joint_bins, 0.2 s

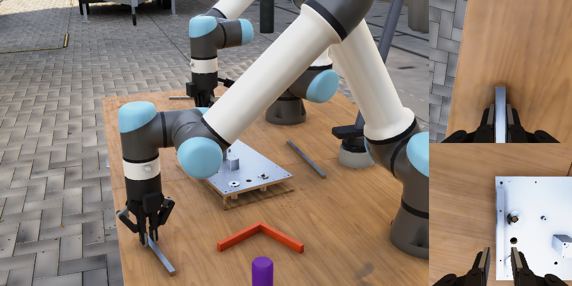R joints 20 0 124 124 90 7, 414 -151 888, 0 0 -100, -23 97 0, 27. L joints 2 29 104 133 90 -73, 644 263 788, 0 0 -100, -97 -25 0, 11. Camera 708 1235 1393, -21 -90 -38, -97 24 -4

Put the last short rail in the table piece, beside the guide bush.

127 129 124 124 120 125 103 128 125 127 124 128 128 1
